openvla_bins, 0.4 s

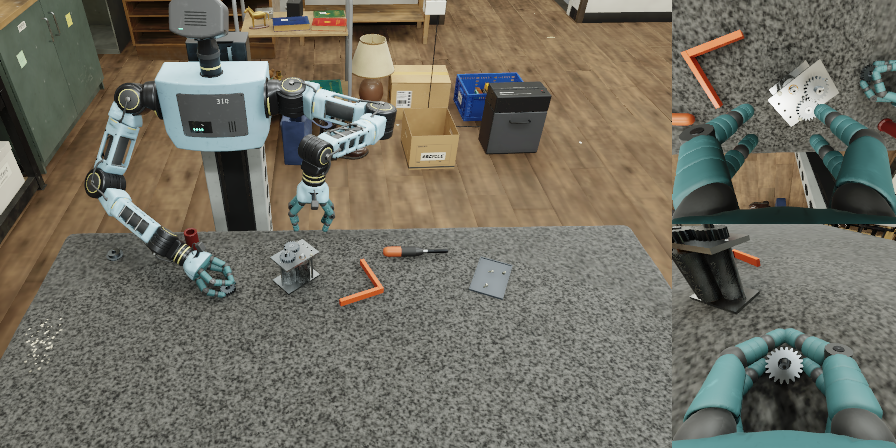R -305 170 1559, 84 55 -1, -39 59 -71, 0, tips 19 -4 129, 19 6 130, -19 27 131, -19 -26 131. L -69 -3 1493, -9 80 59, -99 -2 -11, 60, tips 19 38 131, 19 -38 131, -19 -37 131, -19 38 131. Base. Camera 1146, 0 -77 -63

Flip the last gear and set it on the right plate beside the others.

128 122 122 128 128 128 0 128 128 128 128 128 128 128 128 128 128 128 128 128 128 128 128 128 128 138 128 128 128 128 128 128 128 128 128 128 128 128 128 128 128
